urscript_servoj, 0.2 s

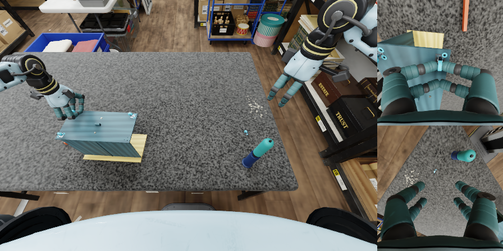R joints 89 64 -76 107 -86 103 88, 453 -290 1099, 0 0 -100, -71 71 0, 56, tips 18 -36 131, 19 36 131, -19 36 131, -19 -36 131. L joints 101 68 -120 78 -76 71 7, 490 446 945, 0 -10 -100, 100 2 -1, 3, tips 19 8 108, 19 -11 109, -19 -7 108, -19 5 108. Torso joints 757. Base. Head 0 58. Camera 123 0 1442, 53 0 -85, 0 -100 0
servoj([1.5549, 1.1195, -1.3194, 1.8622, -1.5062, 1.7987, 1.5340]) # right
rq_move(127) # right
set_thumb([0.018, -0.036, 0.131]) # right
set_index([0.019, 0.036, 0.131]) # right
set_middle([-0.019, 0.036, 0.131]) # right
set_ring([-0.019, -0.036, 0.131]) # right
servoj([1.7674, 1.1840, -2.0918, 1.3649, -1.3207, 1.2453, 0.1290]) # left
rq_move(249) # left
set_thumb([0.019, 0.008, 0.108]) # left
set_index([0.019, -0.011, 0.109]) # left
set_middle([-0.019, -0.007, 0.108]) # left
set_ring([-0.019, 0.005, 0.108]) # left
set_torso([0.757])
set_base([0.000, 0.000, 0.0000])
set_head([0.0011, 1.0132])

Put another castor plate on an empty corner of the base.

servoj([1.5640, 1.1164, -1.3144, 1.8593, -1.4995, 1.8102, 1.5358]) # right
rq_move(126) # right
set_middle([-0.019, 0.037, 0.131]) # right
servoj([1.8202, 1.1821, -2.1519, 1.3655, -1.2882, 1.2412, 0.0631]) # left
rq_move(255) # left
set_thumb([0.019, 0.006, 0.106]) # left
set_index([0.019, -0.005, 0.105]) # left
set_middle([-0.019, -0.003, 0.105]) # left
set_ring([-0.019, 0.002, 0.105]) # left
set_torso([0.752])
set_base([0.000, 0.000, 0.0002])
